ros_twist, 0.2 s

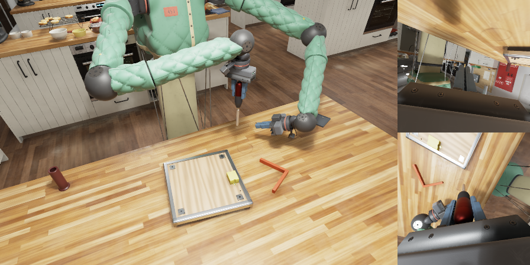R 635 76 308, 0 -1 -100, -85 -53 1, 32. L 630 192 103, -71 -60 -37, 64 -77 3, 2. Base. Camera 1390 -357 821, -74 24 -63, 36 93 -7

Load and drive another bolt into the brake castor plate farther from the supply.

right_twist: {linear: {x: -0.001, y: 0.186, z: 0.006}, angular: {x: 0.00, y: 0.03, z: -0.30}}
right_gripper: {position: 0.000}
left_twist: {linear: {x: 0.033, y: -0.123, z: 0.016}, angular: {x: -0.17, y: 0.36, z: 0.03}}
left_gripper: {position: 0.000}
cmd_vel: {linear: {x: 0.000, y: 0.000}, angular: {z: 0.00}}
